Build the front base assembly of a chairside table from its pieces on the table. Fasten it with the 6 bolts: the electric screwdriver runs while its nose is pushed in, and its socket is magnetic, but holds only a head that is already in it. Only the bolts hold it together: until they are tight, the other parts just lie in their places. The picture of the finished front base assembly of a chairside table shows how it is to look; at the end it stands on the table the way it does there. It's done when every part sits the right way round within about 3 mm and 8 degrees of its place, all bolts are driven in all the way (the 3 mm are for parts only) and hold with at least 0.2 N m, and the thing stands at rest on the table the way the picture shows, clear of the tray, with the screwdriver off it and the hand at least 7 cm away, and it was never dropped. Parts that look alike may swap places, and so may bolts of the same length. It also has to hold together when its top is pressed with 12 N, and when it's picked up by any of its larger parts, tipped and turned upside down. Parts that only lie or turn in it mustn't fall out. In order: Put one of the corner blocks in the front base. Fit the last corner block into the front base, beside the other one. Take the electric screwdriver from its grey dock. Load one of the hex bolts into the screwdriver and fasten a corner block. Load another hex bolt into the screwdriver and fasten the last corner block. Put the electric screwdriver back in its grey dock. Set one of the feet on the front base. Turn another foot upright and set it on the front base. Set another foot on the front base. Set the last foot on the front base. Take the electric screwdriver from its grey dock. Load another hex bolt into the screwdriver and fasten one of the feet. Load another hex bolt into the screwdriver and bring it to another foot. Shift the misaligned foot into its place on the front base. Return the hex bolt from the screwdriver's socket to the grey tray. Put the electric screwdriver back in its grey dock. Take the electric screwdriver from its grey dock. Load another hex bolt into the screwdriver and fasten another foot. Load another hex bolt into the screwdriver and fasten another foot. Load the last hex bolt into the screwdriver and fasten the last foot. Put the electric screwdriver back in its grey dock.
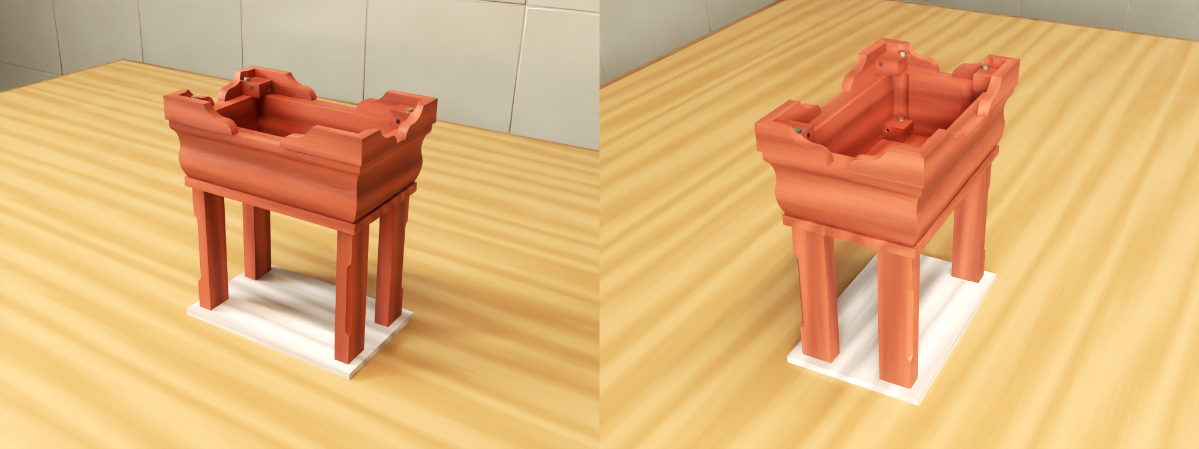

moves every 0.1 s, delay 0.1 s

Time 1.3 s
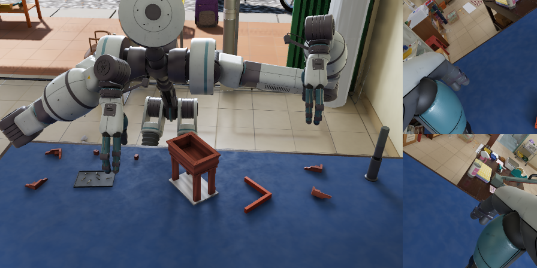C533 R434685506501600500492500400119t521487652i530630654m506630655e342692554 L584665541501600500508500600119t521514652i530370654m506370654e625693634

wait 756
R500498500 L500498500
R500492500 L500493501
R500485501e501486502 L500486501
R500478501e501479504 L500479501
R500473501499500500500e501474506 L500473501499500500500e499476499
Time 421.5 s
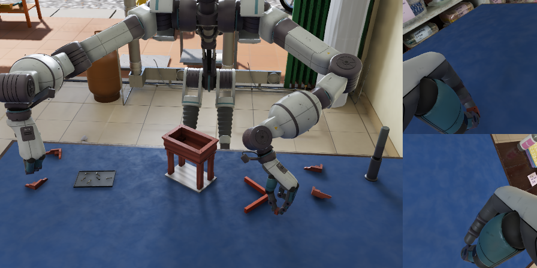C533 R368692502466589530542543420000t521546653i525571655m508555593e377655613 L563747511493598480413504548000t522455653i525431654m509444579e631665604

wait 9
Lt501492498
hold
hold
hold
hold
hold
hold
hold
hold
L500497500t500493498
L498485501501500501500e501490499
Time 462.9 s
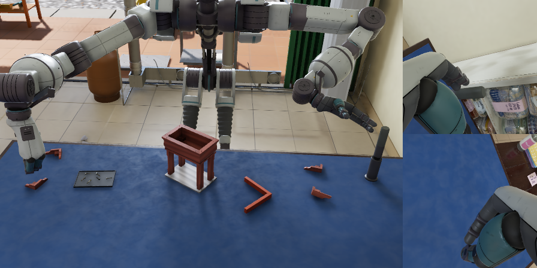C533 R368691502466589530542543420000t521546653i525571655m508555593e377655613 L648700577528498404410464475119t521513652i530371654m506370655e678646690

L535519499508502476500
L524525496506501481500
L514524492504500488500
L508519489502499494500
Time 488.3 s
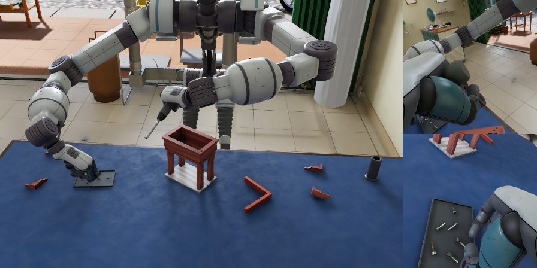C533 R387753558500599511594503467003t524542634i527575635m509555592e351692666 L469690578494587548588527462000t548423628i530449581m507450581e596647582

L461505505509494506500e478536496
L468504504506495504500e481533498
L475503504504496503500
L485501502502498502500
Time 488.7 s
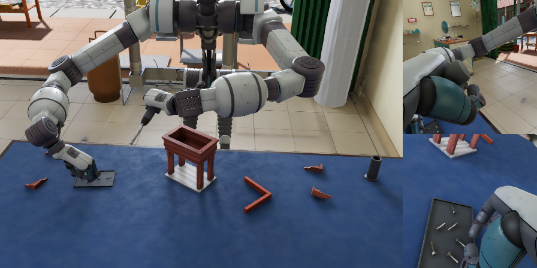C533 R387753558500599511594503467003t524542634i527575635m509555592e351692666 L455691580487581557589535471000t548423628i530449581m507450581e588659581

Li500493490
hold
hold
Lm501493491
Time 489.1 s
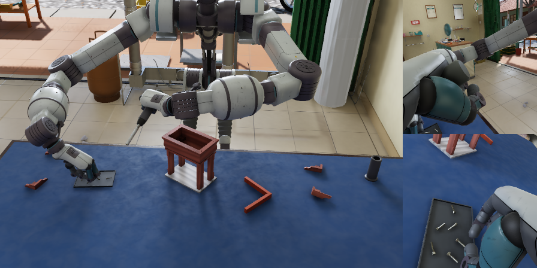C533 R387753558500599511594503467003t524542634i527575635m509555592e351692666 L454691580486580558589536472000t547423628i529449581m507450581e587661581

hold
Li501493490
hold
hold
L500499500
Lm500493491
hold
Li501493490
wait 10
Lm499493491
hold
Li502493491
hold
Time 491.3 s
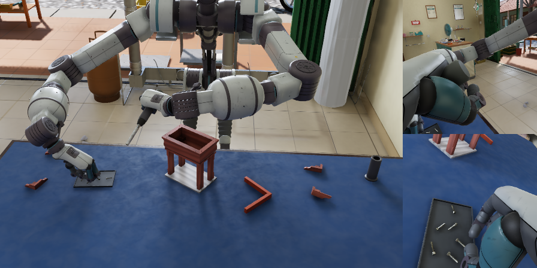C533 R387753558500599511594503467003t524542634i527575635m509555592e351692666 L454691580486580558589536472000t548423628i530449581m507450581e587661581

hold
Lm500493491
hold
Li501493490
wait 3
R501503501499500499500 Lm500493490
R504508503 Li500493490
R505512504
R503513503500499499500
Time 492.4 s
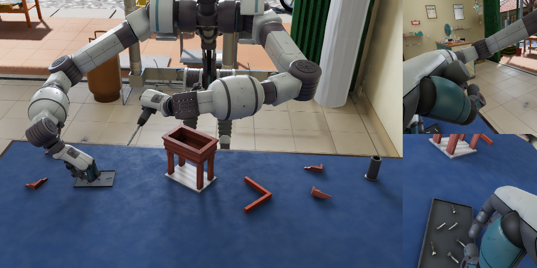C533 R388755559501599511594502467003t524542634i527575635m509555592e351693667 L454691580486580558589536472000t548423628i530449581m507450581e587661581

R501510501
R500507500 Lm501493491
R500505500
R500505500
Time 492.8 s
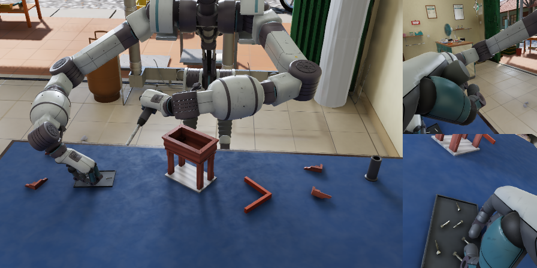C533 R388759559502599511595501468003t524542634i527575635m509555592e352694667 L454691580486580558589536472000t547423628i530449581m508450581e587661581

R500504500 Lm500493491
R500506501 Li501493491
hold
R500506501500500500500t500502500i500499500
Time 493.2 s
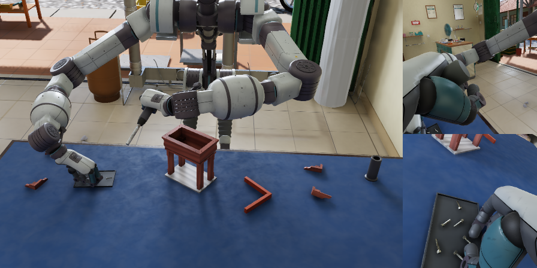C533 R389760559502599510595501468002t524542633i527575635m509555592e352695667 L454691581486580558589536472000t548423628i530449581m508450581e587661581

hold
Rt501505498i501496498m500500497
Rt501508497i501493497m500499496
Rt501508497i501493497m500500496
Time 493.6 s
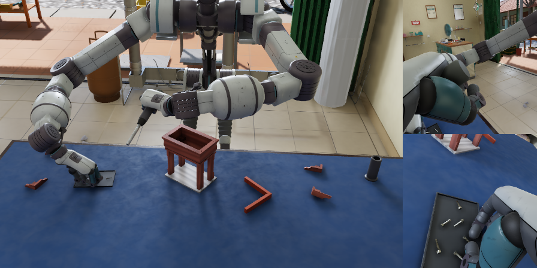C533 R389760559502599510595501468000t525547631i528571632m509554590e352695667 L454691581486580558589536472000t548423628i530449581m508450581e587661581

Ri501495499m500500496
Rt500504499i500497500m500500496
Rt500501500i500498501m500500496 Lm500493492
Rt500499501i500500502m500500496
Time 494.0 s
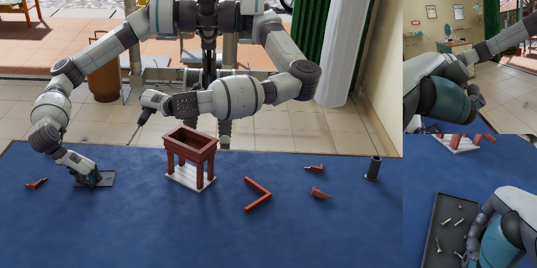C533 R389760559502599510595501468000t525550630i528568632m509554585e352695667 L454691581486580558589536472000t548423628i530449581m508450581e587661581

Rt500498502i500501502m500500498
Rt500500501m500500501 Li501494490
Rm500500503
Ri499501501
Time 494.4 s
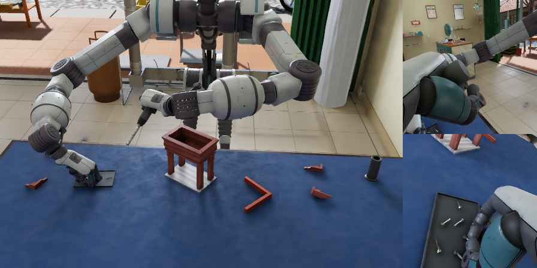C533 R389760559502599510595501468000t525550631i528568633m509554584e352695667 L454691581486580558589536472000t548423628i530449581m508450581e587661581

R499502501m500500502
R499499501
R500496501i500500501
R500494501t500501500
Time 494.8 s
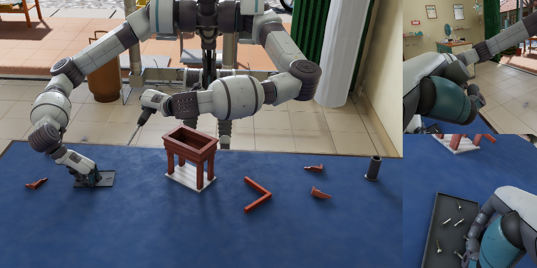C533 R388760559502599510595501468000t525550631i528569634m509554586e352695668 L454691580486580558589536472000t548423628i530449581m508450581e587661581

R501491501t500502500i500498500m500500499
R501489501
R500488500t500503499i501497499m500500498
R500488500t500504499i501496499e496492500
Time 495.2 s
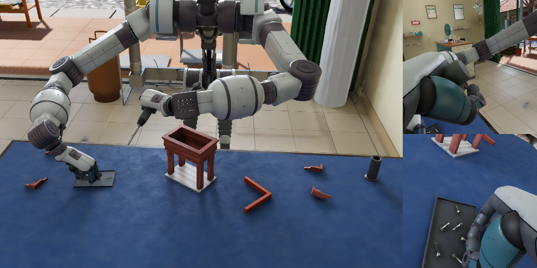C533 R389755559502599510595501468000t525551632i528568634m509554585e351693668 L454691580486580558589536472000t548423628i530449581m508450581e587661581

R500492500m500500498
Rt500505498i500496498
Rt501506497i501495497m500501498
hold
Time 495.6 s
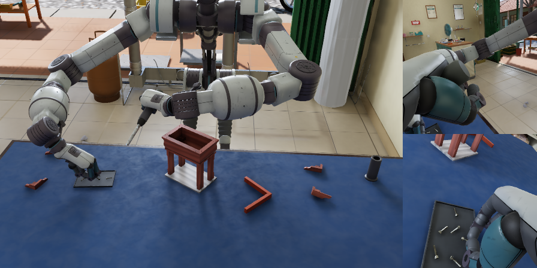C533 R389753559502599510595501468000t524551632i528567634m509555583e350691668 L454691580486580558589536472000t548423628i530449581m508450581e587661581

Rt501507496i501494497m500501498
Li501493491
Rt501508496i501493497m500500498
Rm500500498
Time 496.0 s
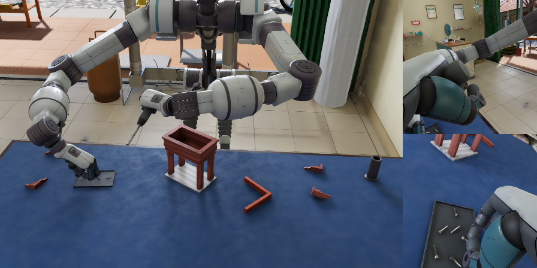C533 R389753559502599510595501468000t524551632i528567634m509556581e350691668 L454691580486580558589536472000t548423628i530449581m508450581e587661581

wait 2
Rm500500499 Lm499493491
hold
Rt502509495
Lm500493491
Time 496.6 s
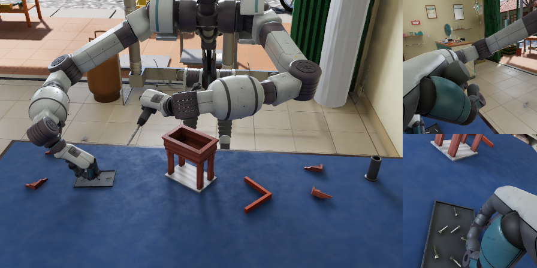C533 R389754559502599510595501468000t524551633i528567635m509556579e350691668 L454691580486580558589536472000t548423628i530449581m507450581e587661581

hold
hold
R501496499
R504488496501501499500
R508481492503502498500
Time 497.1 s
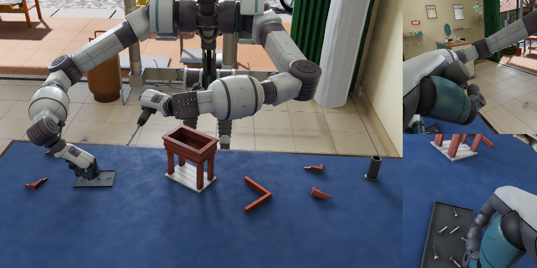C533 R389752559503599511595501467000t524551633i528567635m509556579e351691667 L454691580486580558589536472000t548423628i530449581m507450581e587661581

R512478489505502497500
R515478487506502496500
R517480486507503495500
R516481486508503495500 Lm501493491
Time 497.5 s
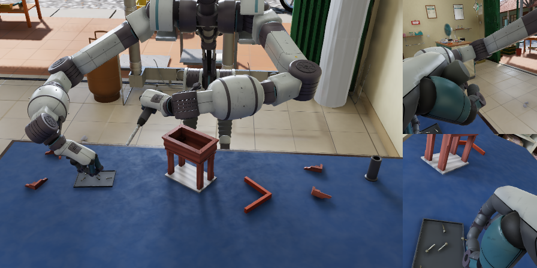C533 R395743554509598518593498464000t524551633i528567635m509556579e354691660 L454691580486580558589536472000t548423628i530449581m507450581e587661581

R515482486508503495500
R514483486508503495500
R514484486509504495500 Lm500493491
R515485486509503495500
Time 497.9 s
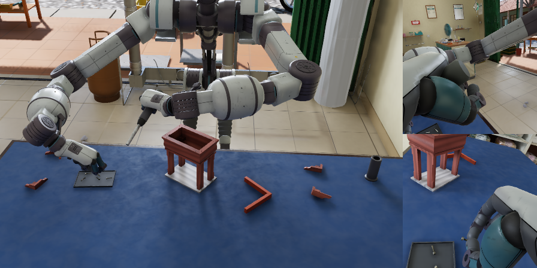C533 R401736549517594529591496459000t524551633i528567635m509556579e359692650 L454691580486580558589536472000t548423628i530449581m508450581e587661581

R514486486509503495500
R515486487510503495500
R514485487510503495500
R515484486510503495500
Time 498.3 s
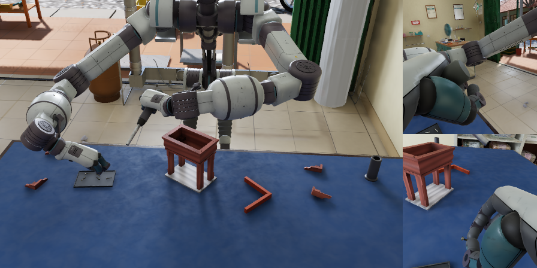C533 R407729544526588541589495455000t524551633i528567635m509556579e365692640 L454691580486580558589536472000t548423628i530449581m508450581e587661581

R516483485511503495500
R517483485511503495500 Li501493490
R517483485512503495500e519491474
R517483484512503496500t503509495
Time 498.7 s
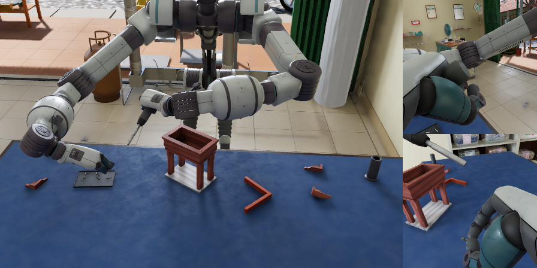C533 R414722538534578553587495450000t524551633i528567635m509556579e373690630 L454691580486580558589536472000t548423628i530449581m508450581e587661581

R519482483512502496500
R520482483512502496500
R521480483512502496500 Lm499493491
R520481484511502496500t502509494
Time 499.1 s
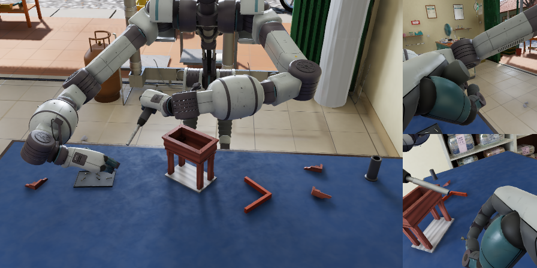C533 R422714531541565564585499447000t525551633i528567635m509556579e382685618 L454691580486580558589536472000t548423628i530449581m508450581e587660581

R518482485509501497500
R515483487507501498500 Lm500493491
R514486488505500499500i501494497
R510491492504500499500
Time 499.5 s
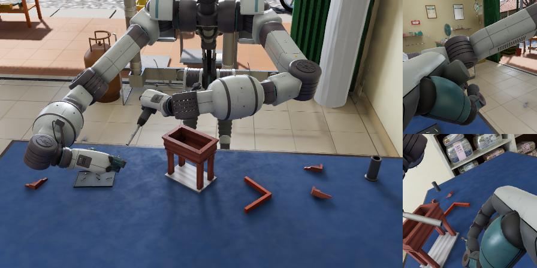C533 R429707526544556570584502446000t525551633i528567635m509556579e391681610 L454691580486580558589536472000t548423628i530449581m507450581e587660581

R506495496
hold
hold
hold
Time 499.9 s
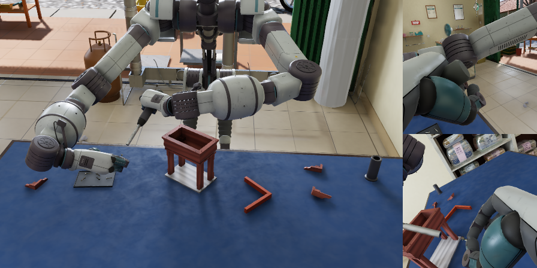C533 R431706525544555571584502446000t525551633i528567635m509556579e393680609 L454691580486580558589536472000t548423628i530449581m507450581e587661581

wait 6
Lm501493491
Li500493490
hold
Lm500493491
hold
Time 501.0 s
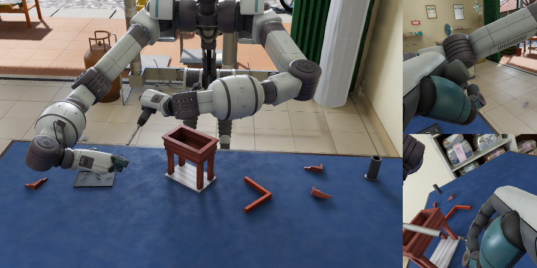C533 R431706525544555571584502446000t525551633i528567635m509556579e393680609 L454691580486580558589536472000t547423628i530449581m508450581e587661581

hold
hold
Li501493490
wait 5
Lm500493491
hold
Rt503510494
Li501494490
hold
hold
hold
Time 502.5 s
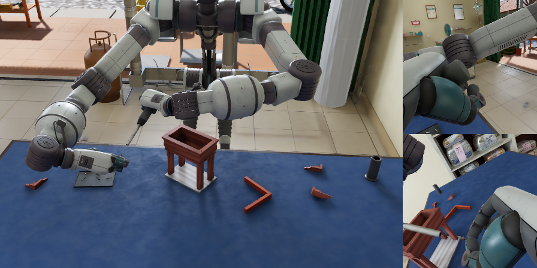C533 R431706525544555571584502446000t526551633i528567635m509556579e393680609 L454691580486580558589536472000t547423628i530449581m508450581e587661581

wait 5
Li501493491
hold
hold
hold
Ri501494498
hold
hold
Lm499493491
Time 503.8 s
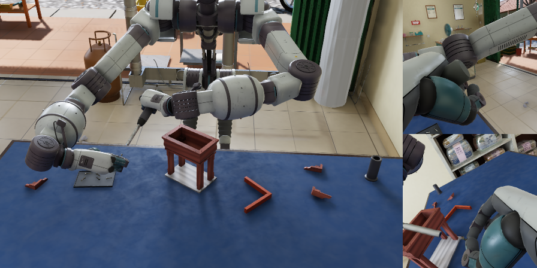C533 R431706525544555571584502446000t526551633i528567635m509556579e393680609 L454691580486580558589536472000t547423628i530449581m508450581e587661581

Rt502510493
hold
Lm500493491
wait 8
Lm501493491
hold
hold
hold
hold
Lm500493491
hold
hold
hold
hold
hold
hold
Lm499493491
hold
hold
hold
Lm500493491
hold
hold
R499499500i500495498 L504500494497503497500
R499498500 L509502488495507494500
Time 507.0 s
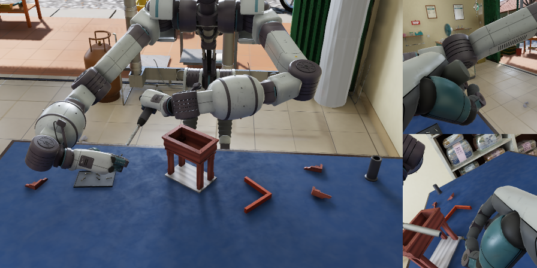C533 R431706525544555571584502446000t526551633i528566635m509556579e393680609 L454691580486580558589536472000t547423628i530449581m507450581e586660581

L510502485493511491500
R499500500 L510503485491513489500
R499500500 L509502485491514488500m501493491
L509502485491514488500
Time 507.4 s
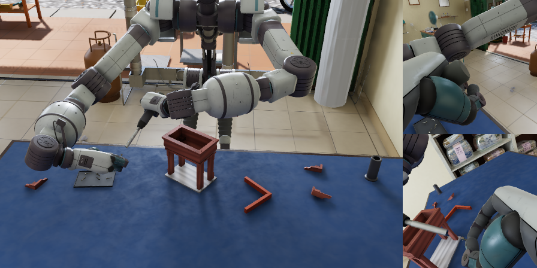C533 R430705525544555571584502446000t526551633i528567635m509556579e393680608 L459693574504586551587522456000t547423628i530449581m507450581e577652578

L509503485492514488500e470476494
L510503484492514489500
L510503485493512490500
L509502487494510492500m500493491
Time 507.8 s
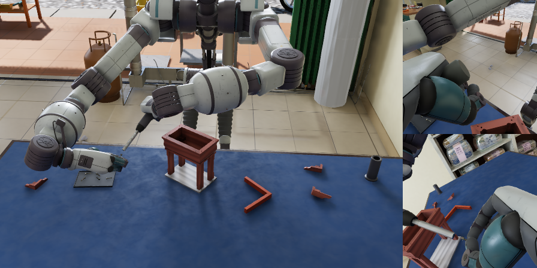C533 R430705525544555571584502446000t526551633i528567635m509556579e393680608 L464695567526588540579504439000t548423628i530449581m508450581e566645576

R500499500 L506500492496506495500
L503500497
hold
L500499500
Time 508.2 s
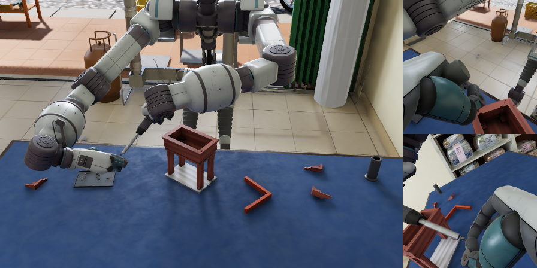C533 R430705525544555571584502446000t526551633i528567635m509556579e393680608 L467696564534587535575497434000t548423628i530449581m508450581e563644576

hold
hold
L500499500m499493491
Li501493490
Rt501510493
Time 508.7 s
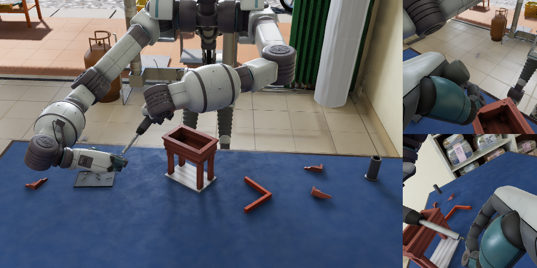C533 R430705525544555571584502446000t526551633i528567635m509556579e393680608 L467695564534587535575497434000t547423628i530449581m507450581e563644576

hold
hold
hold
Lm500493491
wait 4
Lm501493491
hold
hold
hold
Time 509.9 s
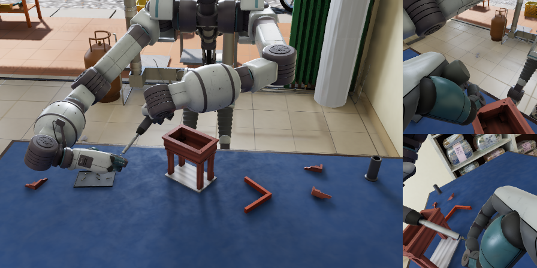C533 R430705525544555571584502446000t526551633i528567635m509556579e393680608 L467695564534587535575497434000t548423628i530449581m508450581e563644576

hold
hold
Lm500493491
hold
hold
hold
Lm499493490
hold
hold
Lm500493491
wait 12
Li501493491
hold
hold
Lm501493492
hold
hold
